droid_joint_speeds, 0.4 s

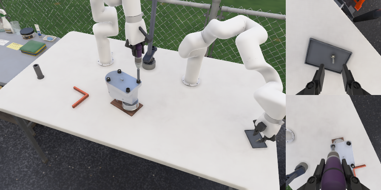R joints 31 2 19 89 1 79 -10, 396 71 402, 9 15 -98, 87 -50 1, 37. L joints -39 32 -11 104 8 46 79, 434 758 58, 0 -1 -100, 73 69 -1, 40. Camera 1255 409 1010, -66 -24 -71, -34 94 0

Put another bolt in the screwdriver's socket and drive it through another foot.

[0.00, -0.01, 0.00, 0.06, 0.00, -0.05, 0.00, 1.00, 0.00, 0.00, 0.00, 0.00, 0.00, 0.00, 0.00, 0.55]
